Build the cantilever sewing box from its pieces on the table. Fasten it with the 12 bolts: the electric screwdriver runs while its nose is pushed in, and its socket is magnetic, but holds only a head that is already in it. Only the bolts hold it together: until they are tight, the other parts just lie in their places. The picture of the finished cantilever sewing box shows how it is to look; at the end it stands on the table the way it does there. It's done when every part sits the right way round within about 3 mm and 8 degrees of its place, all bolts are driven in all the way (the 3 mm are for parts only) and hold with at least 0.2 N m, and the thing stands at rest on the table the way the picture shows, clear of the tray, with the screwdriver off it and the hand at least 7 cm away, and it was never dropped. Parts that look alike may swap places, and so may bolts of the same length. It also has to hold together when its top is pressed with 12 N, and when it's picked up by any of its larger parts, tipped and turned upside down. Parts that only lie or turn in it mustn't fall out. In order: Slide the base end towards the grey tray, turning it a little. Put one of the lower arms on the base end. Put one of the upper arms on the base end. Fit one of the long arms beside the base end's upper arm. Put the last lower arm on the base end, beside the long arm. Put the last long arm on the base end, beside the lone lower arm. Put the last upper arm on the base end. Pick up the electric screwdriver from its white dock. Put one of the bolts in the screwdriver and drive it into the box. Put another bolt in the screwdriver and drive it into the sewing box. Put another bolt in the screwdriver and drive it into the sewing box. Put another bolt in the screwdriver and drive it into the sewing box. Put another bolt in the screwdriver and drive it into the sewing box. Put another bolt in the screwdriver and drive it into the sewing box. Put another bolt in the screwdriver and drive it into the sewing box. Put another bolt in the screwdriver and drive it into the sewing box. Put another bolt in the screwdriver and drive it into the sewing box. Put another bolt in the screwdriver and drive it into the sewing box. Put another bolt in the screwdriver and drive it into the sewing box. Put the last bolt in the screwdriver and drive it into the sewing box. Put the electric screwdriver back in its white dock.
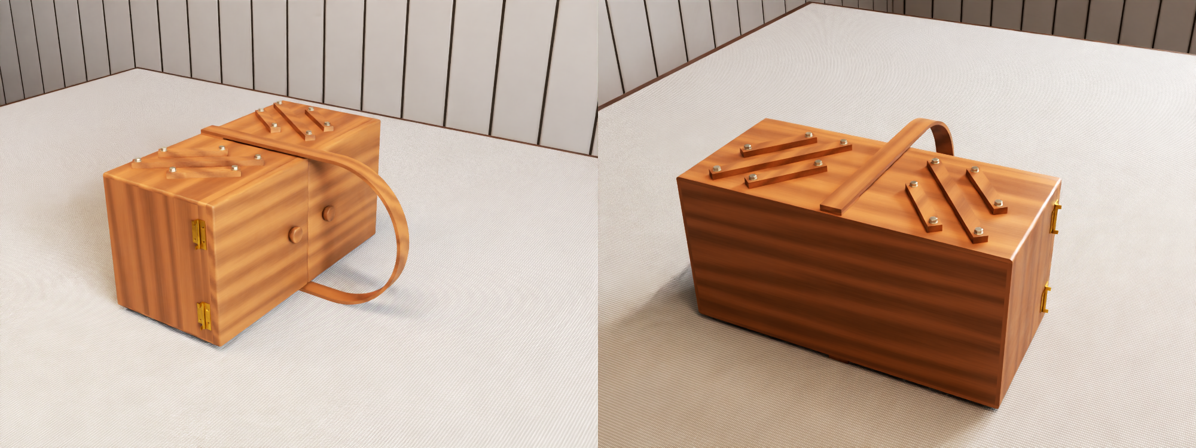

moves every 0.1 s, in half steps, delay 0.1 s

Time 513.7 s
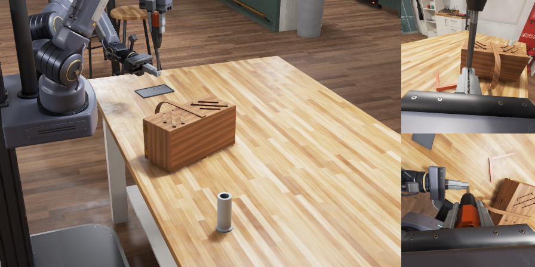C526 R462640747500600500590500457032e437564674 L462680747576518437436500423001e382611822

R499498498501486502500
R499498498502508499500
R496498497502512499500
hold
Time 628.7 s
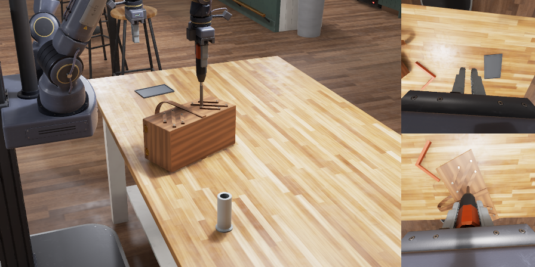C526 R503649687500600501539501408032e441562647 L439658778501600500465500594011e373556773

R499448498500506500500
R499454498500506500500
R496468497500506500500
R497484499
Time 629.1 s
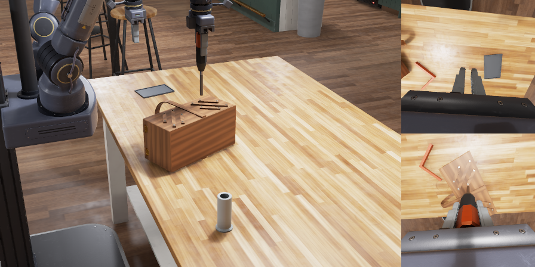C526 R503639687500600500536500407032e439560646 L439658778501600500465500594011e373556773

hold
hold
hold
hold
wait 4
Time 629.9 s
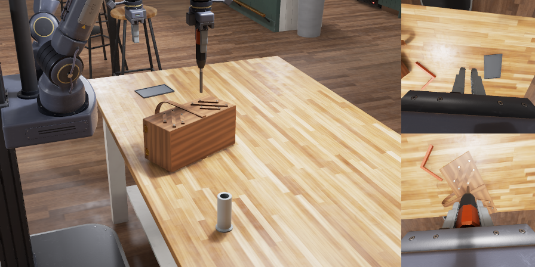C526 R503638687500600500534500406032e438560646 L439658778501600500465500594011e373556773

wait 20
R497496495
R500498482500506500500
R504502464500514500500
R508506437500520500500
R509510414500520500500
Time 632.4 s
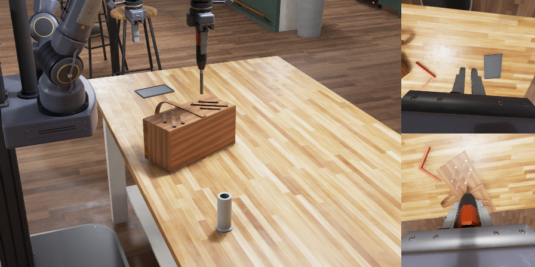C526 R503638683500600500529500404032e438560644 L439658778501600500465500594011e373556773

R511510401500520500500
R511508397499520498500
R509508398499518498500
R510508395500518500500
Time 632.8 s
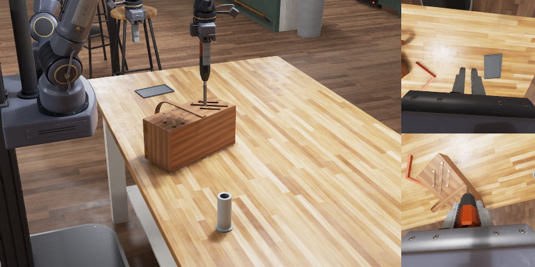C526 R506641662500600500514500401032e435559637 L439658778501600500465500594011e373556773

R513510396498518501500
R513512396498518501500
R510512395500518500500
R510510395500516500500
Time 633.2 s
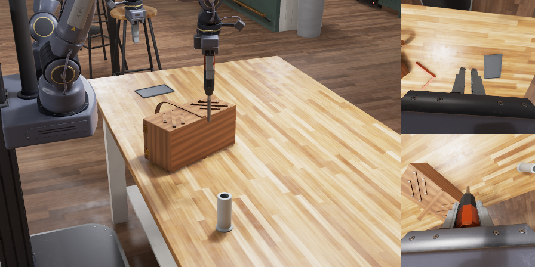C526 R509644639500600500500500400032e435560632 L439658778501600500465500594011e373556773

R513512396499516498500
R514516398499518498500
R514516398500518500500
R513516400498518501500
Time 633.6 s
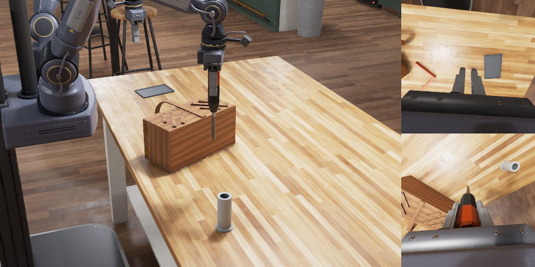C526 R512648616500600500487500401032e439563628 L439658778501600500465500594011e373556773

R513516396497518499500
R511514397499518498500
R509516396500520500500
R506518400500518500500
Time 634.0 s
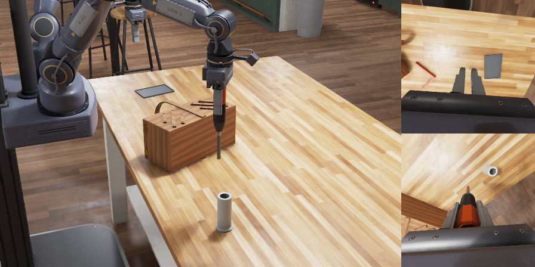C526 R516652593500600500474500404032e447571622 L439658778501600500465500594011e373556773

R506522404499512498500
R506524413499508498500
R503530446
R500538479
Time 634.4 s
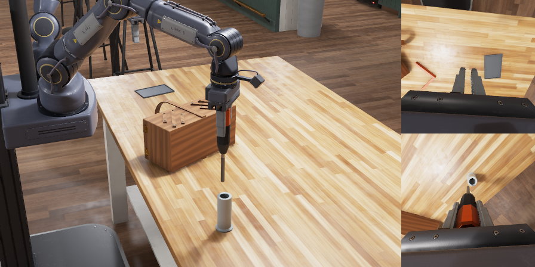C526 R518658572500600500464500407032e454582614 L439658778501600500465500594011e373556773

R500540496
R500542500
R500548500
R499552503
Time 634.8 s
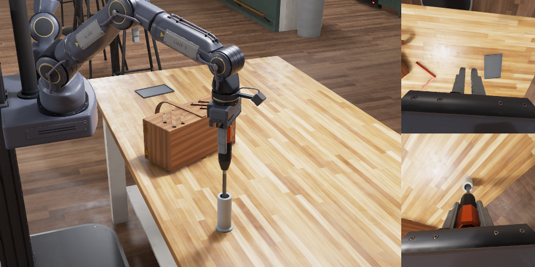C526 R519668569500600500464500407032e457586611 L439658778501600500465500594011e373556773

R499554503
R496552502
R496548502
R496540502
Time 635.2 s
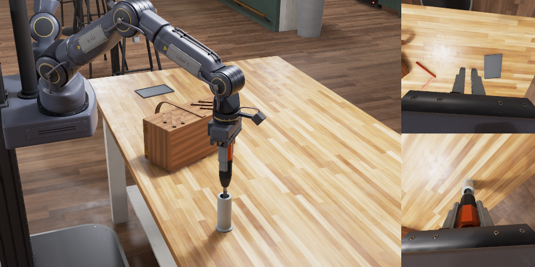C526 R519680569500600500464500407032e460591610 L439658778501600500465500594011e373556773

R496526500
R497514499
R498508501
R499508503
